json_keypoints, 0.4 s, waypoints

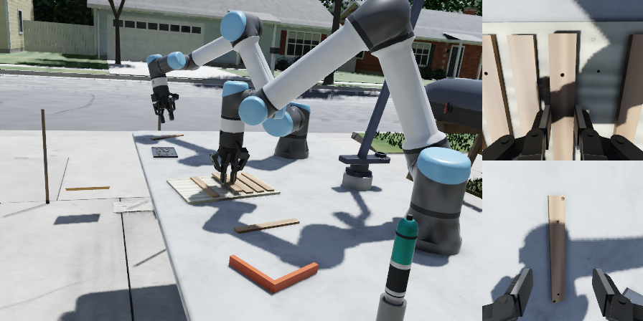R 559 -778 91, -19 29 -94, -50 80 34, 63. L 470 -16 43, 1 -1 -100, 99 16 0, 23. Camera 846 1185 443, -31 -91 -26, -95 31 7
{"right": {"points": [582.0, -812.5, 203.2, 579.9, -810.8, 76.3, 538.9, -744.9, 104.8]}, "left": {"points": [469.4, -15.3, 163.3, 491.5, -12.5, 43.4, 448.6, -19.4, 43.2]}}

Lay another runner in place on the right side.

{"right": {"points": [581.7, -812.7, 203.2, 579.7, -811.1, 76.4, 538.7, -745.2, 104.8]}, "left": {"points": [469.5, -16.0, 158.5, 491.0, -13.3, 38.6, 449.2, -20.0, 38.4]}}
